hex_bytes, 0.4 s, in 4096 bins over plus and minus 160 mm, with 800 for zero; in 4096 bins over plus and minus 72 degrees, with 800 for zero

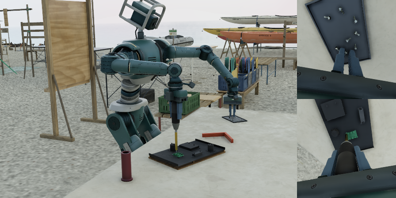R 112 420 1649, 1 100 0, 60 0 -80, 36. L 517 596 2326, 1 100 5, -98 0 20, 11. Base. Camera 1379, -1 20 98, 100 3 0

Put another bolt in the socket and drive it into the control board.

800800800800800800FF07F37FF84C800800800E69800800800
